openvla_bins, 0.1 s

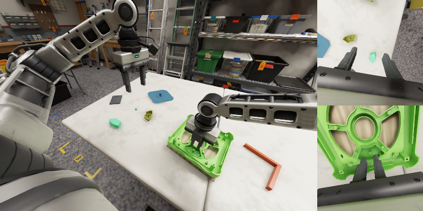R 158 165 448, 0 79 61, 76 40 -52, 17. L -86 -78 405, 0 79 61, -64 47 -61, 62. Base. Head 30 38. Camera 482, 0 -79 -61

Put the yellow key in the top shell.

128 128 127 128 128 128 39 127 128 128 128 128 128 143 128 128 128 128 128
